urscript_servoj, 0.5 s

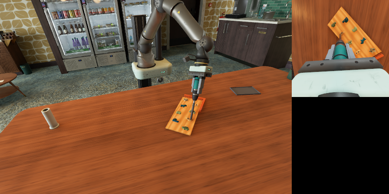R joints -17 38 2 90 -32 44 -58, 654 121 150, 32 -27 -91, -94 -19 -28, 33. Torso joints 472. Base. Camera 1218 -241 522, -84 15 -53, 22 97 -8
servoj([-0.2996, 0.6572, 0.0275, 1.5625, -0.5589, 0.7644, -1.0191])
rq_move(179)
set_torso([0.472])
set_base([0.000, 0.000, 0.0000])

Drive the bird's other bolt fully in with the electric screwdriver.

servoj([-0.2607, 0.6594, -0.0007, 1.4782, -0.3630, 0.8502, -0.7461])
rq_move(202)
set_base([0.000, 0.000, 0.0001])
